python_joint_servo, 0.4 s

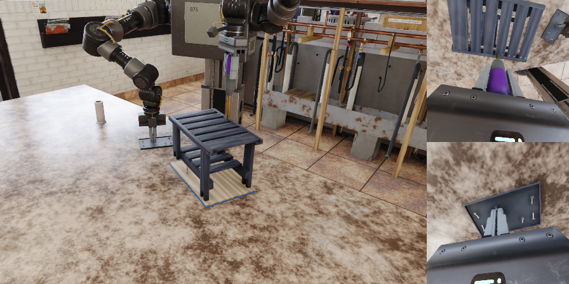R joints 79 16 -123 108 -58 -21 146, 391 -142 15, 0 0 -100, -55 83 0, 2. L joints 127 30 -117 116 -68 23 -52, 479 215 363, 3 -2 -100, -71 -71 -1, 33. Torso joints 782. Base. Camera 1478 517 624, -85 -30 -44, -35 94 3
right.servo_j([1.381, 0.279, -2.146, 1.890, -1.015, -0.364, 2.549])
right.gripper.move(0.002)
left.servo_j([2.216, 0.528, -2.049, 2.028, -1.184, 0.409, -0.900])
left.gripper.move(0.033)
torso.move(0.782)
base.move(0.000, 0.000, 0.000)

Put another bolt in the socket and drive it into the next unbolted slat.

right.servo_j([1.391, 0.282, -2.145, 1.906, -1.016, -0.364, 2.528])
right.gripper.move(0.000)
left.servo_j([2.206, 0.532, -2.052, 2.026, -1.177, 0.406, -0.905])
left.gripper.move(0.000)
